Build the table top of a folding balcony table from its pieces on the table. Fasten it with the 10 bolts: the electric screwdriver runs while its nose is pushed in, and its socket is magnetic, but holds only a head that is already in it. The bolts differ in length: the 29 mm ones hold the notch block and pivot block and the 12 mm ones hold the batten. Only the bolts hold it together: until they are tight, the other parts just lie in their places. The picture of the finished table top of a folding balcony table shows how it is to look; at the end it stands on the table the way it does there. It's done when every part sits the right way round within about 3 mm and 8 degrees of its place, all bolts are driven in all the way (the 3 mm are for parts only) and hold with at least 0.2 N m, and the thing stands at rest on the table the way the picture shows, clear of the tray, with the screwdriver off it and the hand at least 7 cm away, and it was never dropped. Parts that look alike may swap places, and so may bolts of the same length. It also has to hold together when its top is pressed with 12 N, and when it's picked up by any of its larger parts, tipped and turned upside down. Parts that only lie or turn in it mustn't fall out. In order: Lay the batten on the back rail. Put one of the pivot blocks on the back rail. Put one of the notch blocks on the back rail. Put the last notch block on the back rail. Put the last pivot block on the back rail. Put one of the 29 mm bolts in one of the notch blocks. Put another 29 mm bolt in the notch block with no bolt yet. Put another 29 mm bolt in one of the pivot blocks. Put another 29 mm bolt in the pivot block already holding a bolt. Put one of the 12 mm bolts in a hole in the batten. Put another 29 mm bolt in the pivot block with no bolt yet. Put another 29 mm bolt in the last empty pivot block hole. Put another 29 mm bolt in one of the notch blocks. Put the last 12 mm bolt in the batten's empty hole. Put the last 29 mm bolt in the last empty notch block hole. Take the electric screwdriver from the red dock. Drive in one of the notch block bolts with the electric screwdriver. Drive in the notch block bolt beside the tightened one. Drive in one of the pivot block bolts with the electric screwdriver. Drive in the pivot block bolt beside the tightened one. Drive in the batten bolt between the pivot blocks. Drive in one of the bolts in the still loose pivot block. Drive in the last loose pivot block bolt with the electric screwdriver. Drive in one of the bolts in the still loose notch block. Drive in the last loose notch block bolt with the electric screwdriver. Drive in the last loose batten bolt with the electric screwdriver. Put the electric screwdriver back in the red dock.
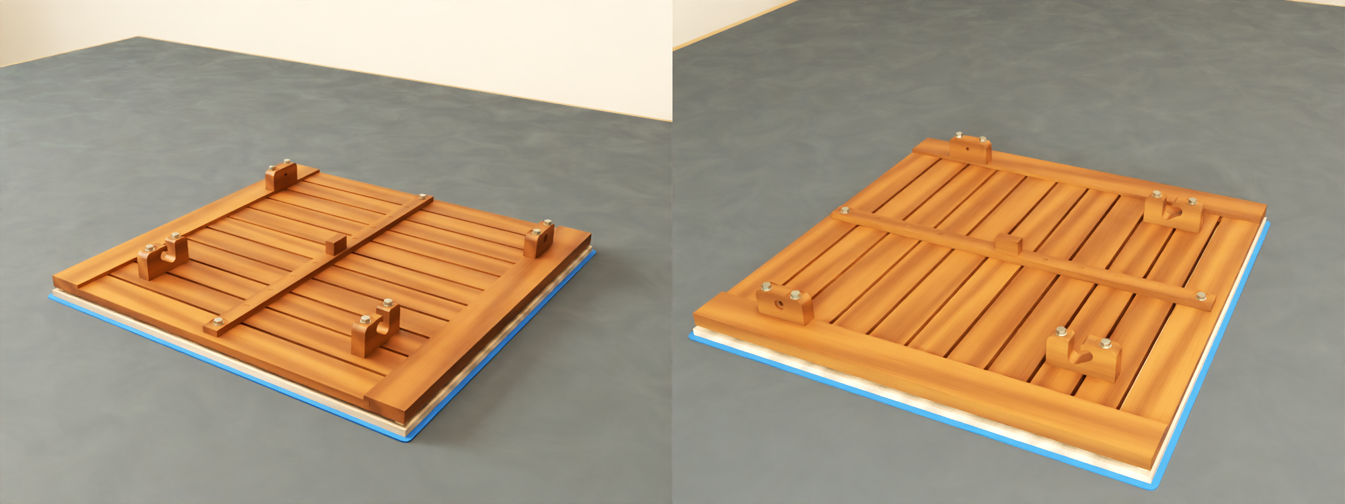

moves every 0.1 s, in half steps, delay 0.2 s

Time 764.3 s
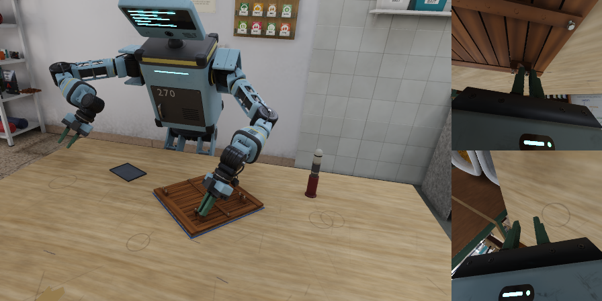C524 R331631532445577467581559505028e307570602 L487653452453582466553496415011e544596538

L502494501
L503486503500500500504
L505474503
L508466506500500500510
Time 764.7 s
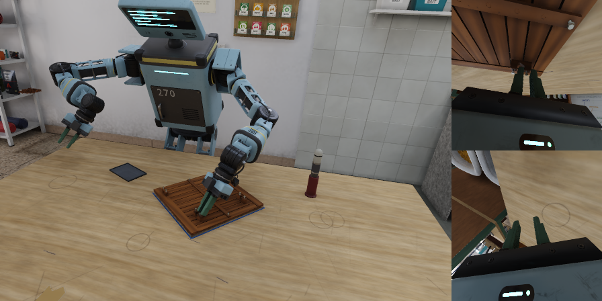C524 R331631532446577467581559505028e307570602 L487652452453582466553495416018e545595539

L506470507
L501480506
L500488502
hold
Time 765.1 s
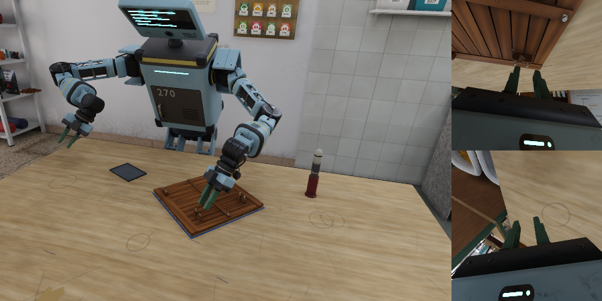C524 R331631532445577467581559505028e307570602 L488646453453582466553495416028e548593539

hold
hold
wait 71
B498503500
B495510500
